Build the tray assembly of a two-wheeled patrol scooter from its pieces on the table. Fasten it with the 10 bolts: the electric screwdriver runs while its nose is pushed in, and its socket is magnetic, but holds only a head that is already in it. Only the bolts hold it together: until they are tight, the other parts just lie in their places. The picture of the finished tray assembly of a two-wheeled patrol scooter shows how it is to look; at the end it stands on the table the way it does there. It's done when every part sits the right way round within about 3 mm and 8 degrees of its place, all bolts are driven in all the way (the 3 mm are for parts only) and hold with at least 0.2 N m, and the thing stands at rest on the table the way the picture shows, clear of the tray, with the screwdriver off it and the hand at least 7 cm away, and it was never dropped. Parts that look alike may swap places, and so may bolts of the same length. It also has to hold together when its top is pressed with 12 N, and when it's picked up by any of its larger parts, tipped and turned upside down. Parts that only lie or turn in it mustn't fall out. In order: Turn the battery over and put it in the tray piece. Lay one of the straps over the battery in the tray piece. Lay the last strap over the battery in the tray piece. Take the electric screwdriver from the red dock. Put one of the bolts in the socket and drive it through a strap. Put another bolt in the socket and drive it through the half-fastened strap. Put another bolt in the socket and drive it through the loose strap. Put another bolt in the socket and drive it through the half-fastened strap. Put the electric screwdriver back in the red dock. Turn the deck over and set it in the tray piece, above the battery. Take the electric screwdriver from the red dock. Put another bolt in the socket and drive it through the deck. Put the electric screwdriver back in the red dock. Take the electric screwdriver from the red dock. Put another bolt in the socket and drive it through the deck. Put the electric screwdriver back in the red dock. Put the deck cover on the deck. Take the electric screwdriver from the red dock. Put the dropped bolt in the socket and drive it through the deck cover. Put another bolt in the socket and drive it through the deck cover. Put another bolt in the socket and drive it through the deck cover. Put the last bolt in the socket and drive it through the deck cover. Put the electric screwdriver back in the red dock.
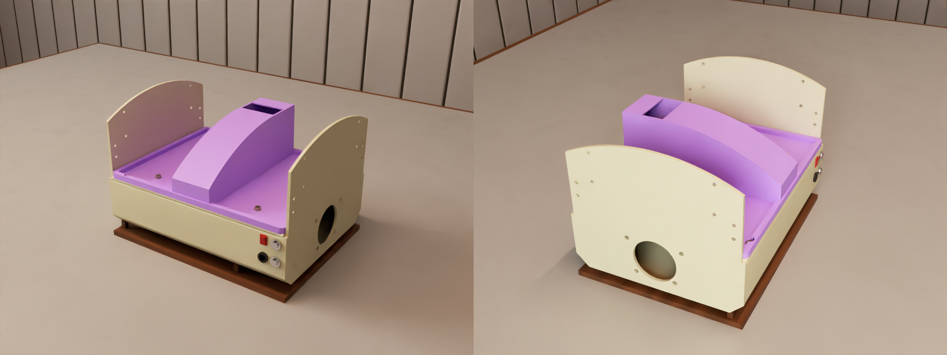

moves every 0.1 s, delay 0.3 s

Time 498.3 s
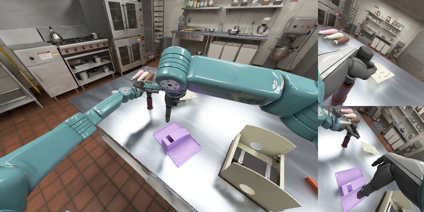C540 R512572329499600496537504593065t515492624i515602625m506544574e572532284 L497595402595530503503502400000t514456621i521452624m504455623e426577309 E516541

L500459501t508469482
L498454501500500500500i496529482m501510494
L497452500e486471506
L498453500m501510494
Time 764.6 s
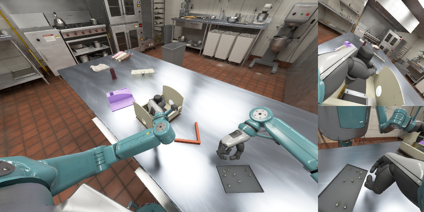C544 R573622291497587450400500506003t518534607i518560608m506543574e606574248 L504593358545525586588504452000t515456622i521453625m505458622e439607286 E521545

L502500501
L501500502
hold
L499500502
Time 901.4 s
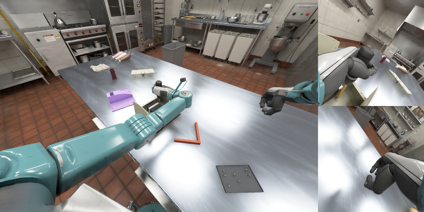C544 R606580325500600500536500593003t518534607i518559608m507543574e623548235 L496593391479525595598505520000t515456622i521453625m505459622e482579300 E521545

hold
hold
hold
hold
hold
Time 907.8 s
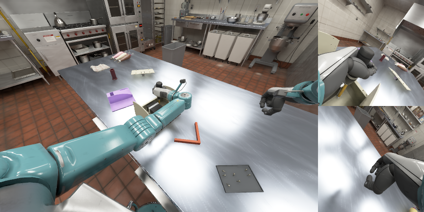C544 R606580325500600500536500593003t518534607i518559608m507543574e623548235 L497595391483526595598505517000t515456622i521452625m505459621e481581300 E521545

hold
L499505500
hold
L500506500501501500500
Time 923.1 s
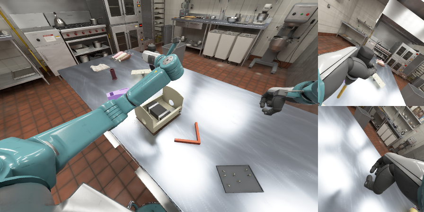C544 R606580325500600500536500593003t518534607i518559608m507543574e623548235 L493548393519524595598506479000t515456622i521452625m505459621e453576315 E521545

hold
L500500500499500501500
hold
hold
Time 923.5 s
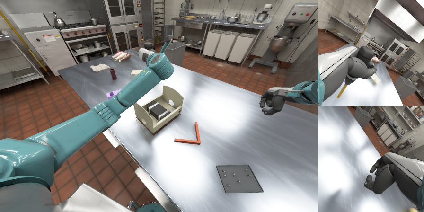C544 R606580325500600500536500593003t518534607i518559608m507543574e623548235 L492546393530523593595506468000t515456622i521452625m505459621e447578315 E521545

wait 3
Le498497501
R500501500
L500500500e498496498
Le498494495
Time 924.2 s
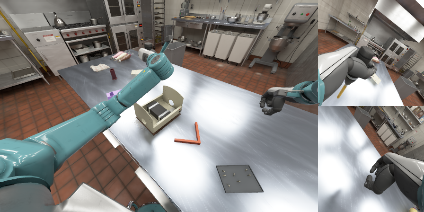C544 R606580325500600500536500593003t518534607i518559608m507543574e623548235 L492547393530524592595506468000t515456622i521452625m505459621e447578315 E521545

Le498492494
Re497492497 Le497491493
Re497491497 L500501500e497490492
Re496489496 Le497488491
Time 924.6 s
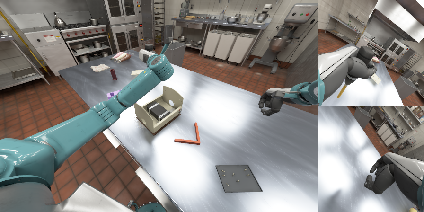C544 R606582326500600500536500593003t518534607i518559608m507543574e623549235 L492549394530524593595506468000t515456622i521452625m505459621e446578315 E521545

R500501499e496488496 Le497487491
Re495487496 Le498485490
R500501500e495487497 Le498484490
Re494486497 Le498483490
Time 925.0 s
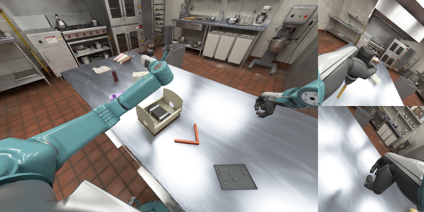C544 R607589328500600500536500593003t518534607i518559608m507543574e622551237 L493555397530524593595506468000t515456622i521452625m505459621e446580315 E521545

Re494486497 Le498483490
Re494486497 Le499483491
Re494486498 Le499483491
Re494487498 Le500483492
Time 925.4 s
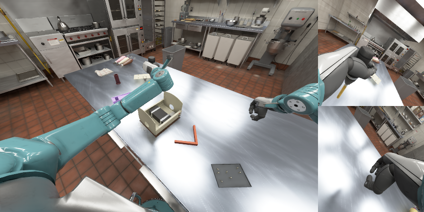C544 R609598332500600500536500593003t518534607i518559608m507543574e621555239 L494565400530524593595506468000t515456622i521452625m505459621e447583314 E521545

R500499500e495487498 Le500483493
Re495489499 L500499499e500485494
Re495490499 Le501486494
Le501488495
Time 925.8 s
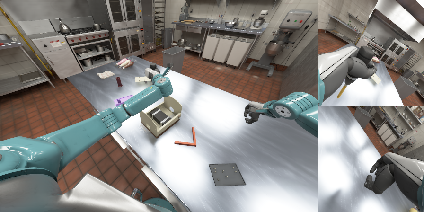C544 R610608335500600500536500593003t518534607i518559608m507543574e620558241 L496574403530524593595506468000t515456622i521452625m505459621e448585313 E521545

L500498500e501490496
R500499499
Le500494498
hold
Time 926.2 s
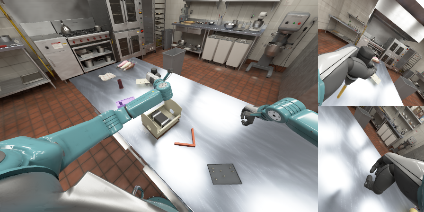C544 R611615337500600500536500593003t518534607i518559608m507543574e619561243 L496581405530524593595506468000t515456622i521452625m505459621e449586312 E521545

hold
hold
hold
hold
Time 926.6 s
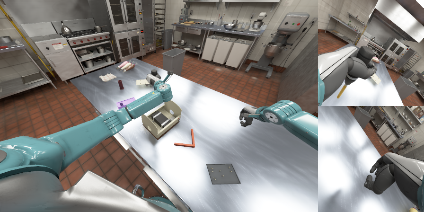C544 R611617337500600500536500593003t518534607i518559608m507543574e618562243 L497584406530523593595506468000t515456622i521452625m505459621e449587312 E521545

hold
R500499500
hold
E495502
E475507
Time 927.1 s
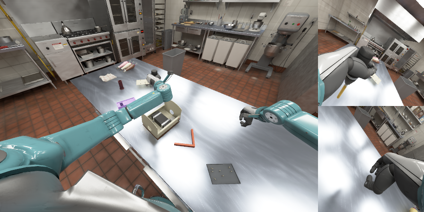C544 R611617337500600500536500593003t518534607i518559608m507543574e618562243 L497584406530524593595506468000t515456622i521452625m505459621e449587312 E521545

E444516
E411526
E384534
E369538
E368538
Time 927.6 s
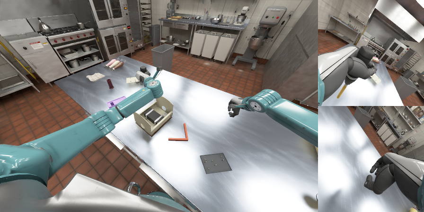C547 R595617353500600500523500597003t518534607i518559608m507543574e615561261 L472583404516524596598506482000t515456622i521452625m505459621e438586305 E513547

E382533
E410525
E446515
hold
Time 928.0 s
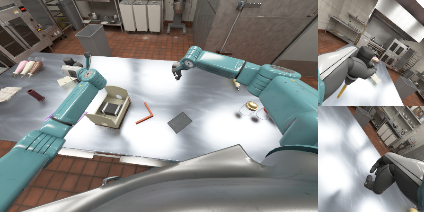C556 R516614387500600500468500595003t518534607i518559608m507543574e582558320 L384580366463524590593506536000t515456622i521452625m505459621e408583264 E481556

hold
hold
hold
hold
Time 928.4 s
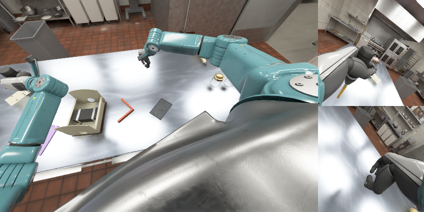C560 R477612388500600500446500584003t518534607i518559608m507543574e558557339 L355579335442524578581506558000t515456622i521452625m505459621e403582242 E467560

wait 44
R503504495500504501500
R507509488501510503500
R511515480502518506500
R514518473502523508500
R514521469503526509500
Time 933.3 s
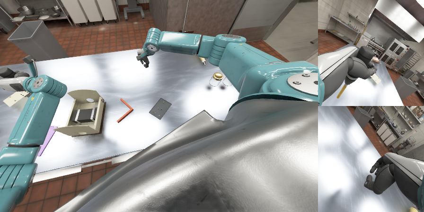C560 R477613387499600500447499585003t518534607i518559608m507543574e558558339 L355579334442524578581506558000t515456622i521453625m505459621e403582241 E467560

R514522468503527509500
R513522467502528510500e503523488
R513522467502528510500
R514522467503527509500
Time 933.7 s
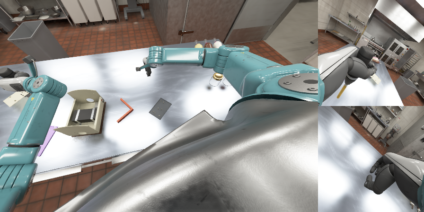C560 R482620377490599506476492597003t518534607i518559608m507543574e564565335 L355579334442524578581506558000t515456622i521453625m505459621e403582241 E467560

R515523467503527509500
R515522468502528509500
R514521468502528509500e490526481
R513522468502527509500
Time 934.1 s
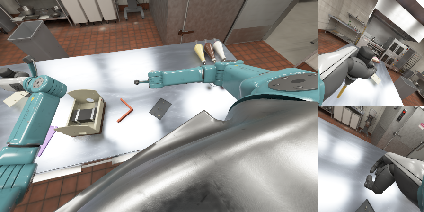C560 R487630363479597516518488598003t518534607i518559608m507543574e565576329 L355579334442524578581506558000t515456622i521453625m505459621e403582241 E467560

R513523469503527509500
R513523469503528508500
R512523468502528508500e490531461
R511522470502525508500e494531454
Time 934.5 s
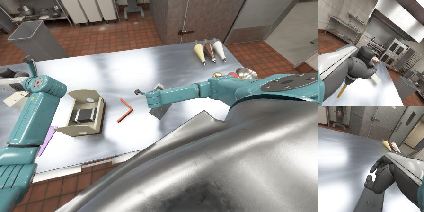C560 R493639350475592529557490582003t518534607i518559608m507543574e562587320 L355579334442524578581506558000t515456622i521453625m505459621e403582241 E467560

R511521473502521507500e495526454
R507519483502514505500e496518464
R502519493501506502500e496511475
R500513499
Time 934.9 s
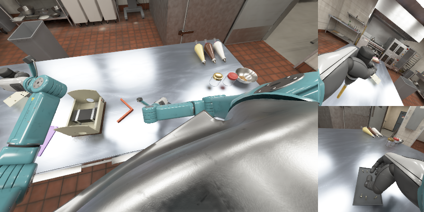C560 R498647338477589540583496556003t518534607i518559608m507543574e558600304 L355579334442524578581506558000t515456622i521453625m505459621e403582241 E467560

R499505500500500500500
hold
R500500500
hold
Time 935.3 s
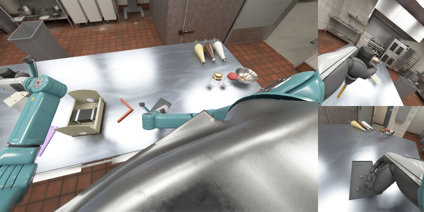C560 R500656332480587546591500541003t518534607i518559608m507543574e557606293 L355579334442524578581506558000t515456622i521453625m505459621e403582241 E467560

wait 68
Li496534476
hold
hold
hold
hold
hold
hold
hold
hold
hold
hold
hold
hold
hold
hold
Lt514469483
hold
hold
Li496535476
hold
hold
hold
hold
hold
hold
hold
hold
hold
hold
hold
hold
hold
hold
hold
hold
hold
hold
hold
hold
hold
hold
hold
hold
hold
hold
hold
hold
hold
R500500501
R497504506500501500500e495503495
R494509512500502500500e489504491
R494512512500502500500e488504489
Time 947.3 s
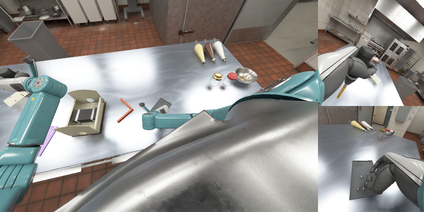C560 R500656333479587546591500541003t518534607i518559608m507543574e557606293 L355579334442524578581506558000t515456622i521452625m505459621e403582241 E467560

R496513510e489504489
R498513505500501500500
R499512502e494503492
R499508500
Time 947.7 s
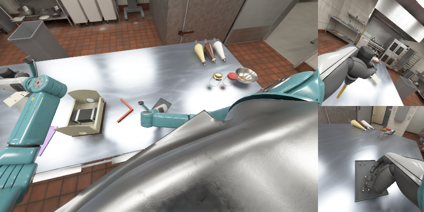C560 R498659337480587546592500539003t518534607i518559608m507543574e553607290 L355579334442524578581506559000t515456622i521452625m505459621e403582241 E467560

hold
hold
hold
hold
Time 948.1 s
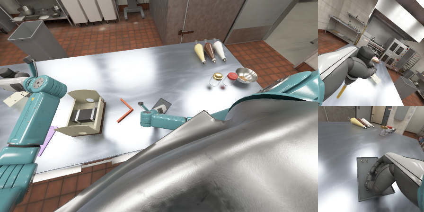C560 R497664338481587546592500538003t518534607i518559608m507543574e550608287 L355579334442524578581506558000t515456622i521452625m505459621e403582241 E467560

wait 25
R500501501
R500503501
R501503501
R501503500
R501503500
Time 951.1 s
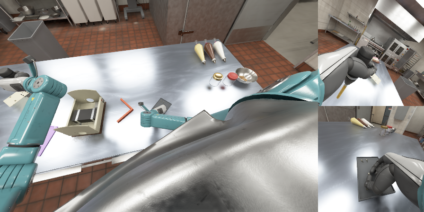C560 R497664338481587546592500538003t518534607i518559608m507543574e550608287 L355579334442524578581506558000t515456622i521452625m505459621e403582241 E467560

R500500500
Rt499500500
hold
hold
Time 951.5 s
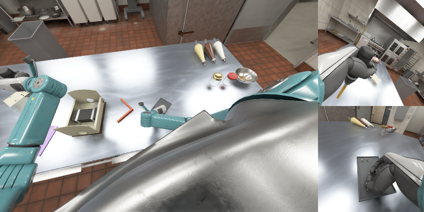C560 R497665339481586546592500538002t518534606i518559608m507543574e550608287 L355579334442524578581506558000t515456622i521452625m505459621e403582242 E467560

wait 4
R501500500
hold
R501501500
hold
R501501500
hold
Rt500501500
hold
hold
Ri500501500e497503486
Rt499500501
Rt500499500i499500500
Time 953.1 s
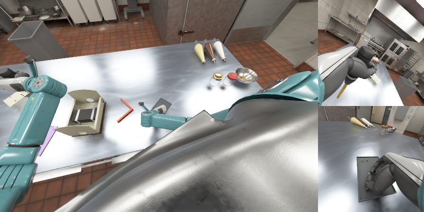C560 R498665339481587546592500538002t518535606i518559608m507543574e550608287 L355579334442524578581506558000t515456622i521452625m505459621e403582241 E467560

R500502500t500501499i500497499m500500499
Rt500503499i501496499m500500497
hold
R500502500m500500497
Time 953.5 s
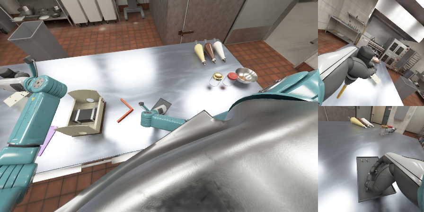C560 R498665339481587546592500538002t518535606i518560607m507543574e550609283 L355579334442524578581506558000t515456622i521452625m505459621e403582242 E467560

Ri500499500m500500497
Rm500500497
R500502501t500501500i500499500m500500497
Ri500499500m500500497
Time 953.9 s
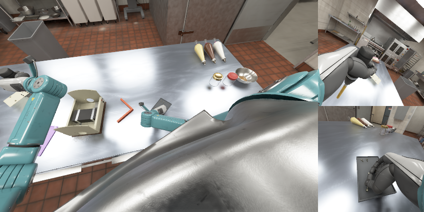C560 R498665339481587546592500538000t519538605i519556606m507543570e549609283 L355579334442524578581506558000t515456622i521452625m505459621e403582242 E467560

Ri500499500m500500497
R500502500t499501500i500499500m500501498
hold
Rt499501500m500501499
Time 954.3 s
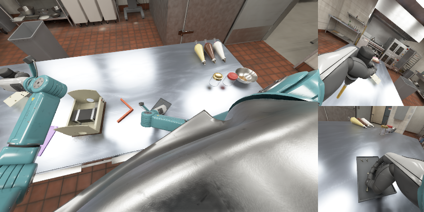C560 R498666339481587546592500538000t519539605i519555606m507544566e549609283 L355579334442524578581506558000t515456622i521452625m505459621e403582242 E467560

hold
hold
Ri500499501
hold
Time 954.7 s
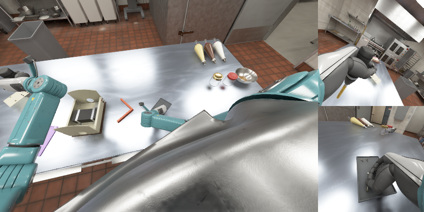C560 R498666339481587546592500538000t519540604i519554606m507545565e549609283 L355579334442524578581506558000t515456622i521452625m505459621e403582242 E467560

hold
Rt500501500i500499500
Rt500502500
hold
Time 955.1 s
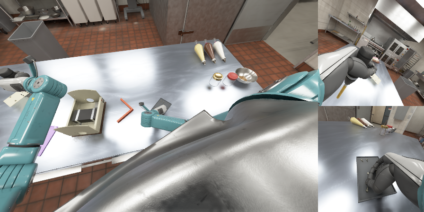C560 R498666339481587546592500538000t519540604i519554606m507545564e549609283 L355579334442524578581506558000t515456622i521452625m505459621e403582242 E467560

R499501500
hold
hold
R500500500
